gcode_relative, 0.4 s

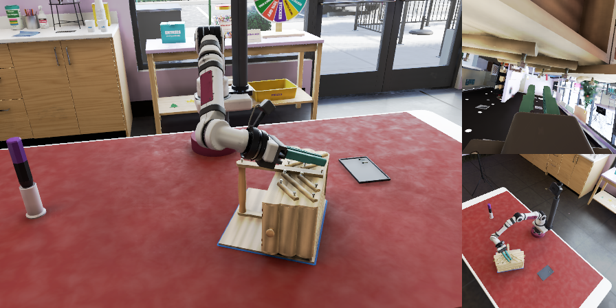R 513 159 186, -1 94 -35, -99 -5 -10, 13. Camera 1202 -152 570, -88 15 -45, 18 98 -2

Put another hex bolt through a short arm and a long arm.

G91 G1 X-40.8 Y41.5 Z14.2 A-13.1 B-14.6 C17.5 S13.0
